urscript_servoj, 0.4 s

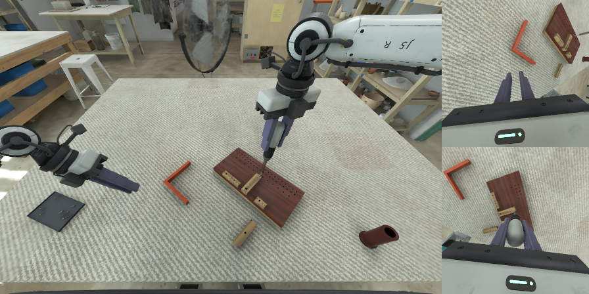R joints 111 35 -105 99 -73 85 41, 460 -147 223, -1 0 -100, 34 -94 -1, 34. L joints 57 82 -70 113 -71 63 19, 381 279 107, 5 -52 -86, -5 -86 51, 21. Torso joints 348. Base. Head 0 48. Camera 149 0 555, 67 0 -74, 0 -100 0
servoj([1.9373, 0.6047, -1.8292, 1.7244, -1.2745, 1.4820, 0.7162]) # right
rq_move(186) # right
servoj([0.9954, 1.4343, -1.2265, 1.9705, -1.2430, 1.1037, 0.3348]) # left
rq_move(214) # left
set_torso([0.348])
set_base([0.000, 0.000, 0.0000])
set_head([0.0004, 0.8374])

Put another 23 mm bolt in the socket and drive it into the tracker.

servoj([1.9376, 0.6073, -1.8290, 1.7297, -1.2755, 1.4803, 0.7192]) # right
rq_move(254) # right
servoj([0.9957, 1.5054, -1.2227, 1.8808, -1.2833, 1.1982, 0.8593]) # left
